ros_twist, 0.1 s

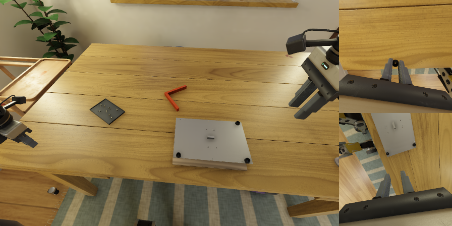R 370 -269 287, 0 0 -100, 100 -8 0, 27. L 322 526 72, 1 1 -100, -26 -97 -1, 16. Base. Head 5 50. Camera 117 7 538, 64 6 -77, 10 -100 0

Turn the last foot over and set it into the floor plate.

right_twist: {linear: {x: 0.000, y: 0.000, z: 0.000}, angular: {x: 0.00, y: 0.00, z: 0.00}}
right_gripper: {position: 0.027}
left_twist: {linear: {x: -0.095, y: -0.165, z: 0.051}, angular: {x: 0.00, y: 0.00, z: 0.00}}
left_gripper: {position: 0.000}
cmd_vel: {linear: {x: 0.000, y: 0.000}, angular: {z: 0.00}}
head: {pan: 0.00, tilt: 0.00}
